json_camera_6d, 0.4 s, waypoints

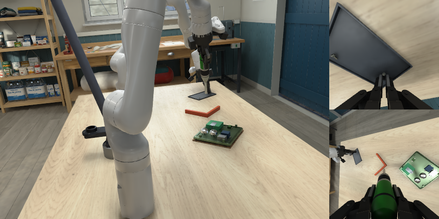R 161 -195 1091, 17 66 73, 21 70 -68, 37. L 270 -121 1653, 34 90 27, 21 -35 91, 6. Camera 1265, -7 -94 -34
{"right": {"position": [0.161, -0.195, 1.091], "rotation": [0.963, -0.268, 0.023, 0.212, 0.702, -0.680], "gripper": 0.037}, "left": {"position": [0.270, -0.121, 1.653], "rotation": [-0.918, 0.254, 0.306, 0.208, -0.350, 0.914], "gripper": 0.006}}

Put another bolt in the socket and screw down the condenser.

{"right": {"position": [0.160, -0.196, 1.091], "rotation": [0.963, -0.269, 0.022, 0.212, 0.704, -0.678], "gripper": 0.028}, "left": {"position": [0.275, -0.119, 1.652], "rotation": [-0.976, -0.004, 0.218, 0.205, -0.353, 0.913], "gripper": 0.009}}
